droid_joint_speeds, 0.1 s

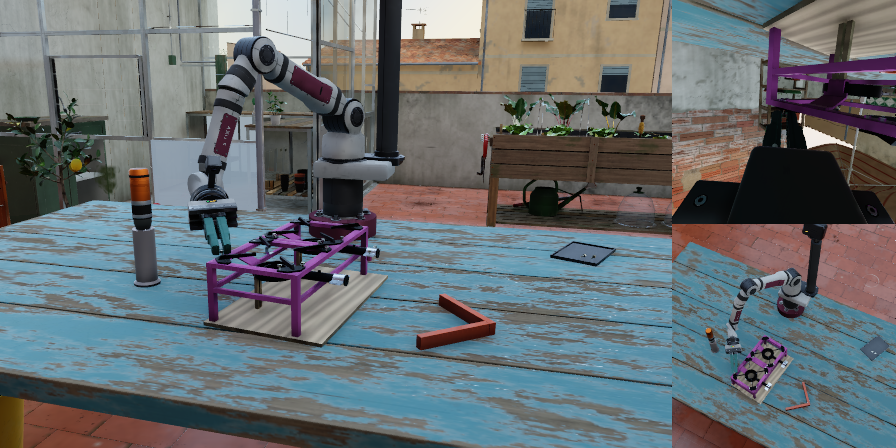R joints 26 59 99 92 79 0, 564 -53 116, 82 52 -22, -53 85 2, 6. Camera 1343 339 364, -94 -25 -24, -26 97 1

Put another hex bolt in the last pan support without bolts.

[0.00, 0.00, 0.00, 0.00, 0.00, 0.00, 0.74]
